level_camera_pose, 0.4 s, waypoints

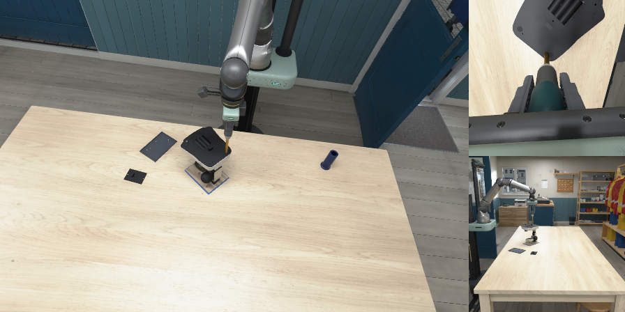R 46 682 588, 1 100 0, 0 0 100, 34. Base. Camera 1788, 8 82 57, 100 -9 0
R511671397501600500500500600034 B500500500

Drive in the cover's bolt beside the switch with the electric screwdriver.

R511671397501600500501500600024
